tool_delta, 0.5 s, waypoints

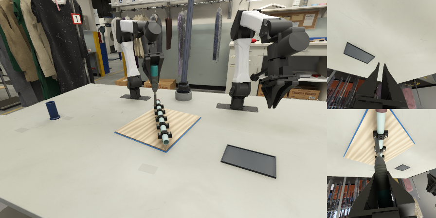R -51 206 784, 19 79 -58, 95 0 31, 31. L 366 253 564, -2 91 -42, 100 0 -5, 12. Camera 381, -2 41 91, 100 4 0

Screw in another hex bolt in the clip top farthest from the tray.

R508499494501490501490 L500500500500500500501
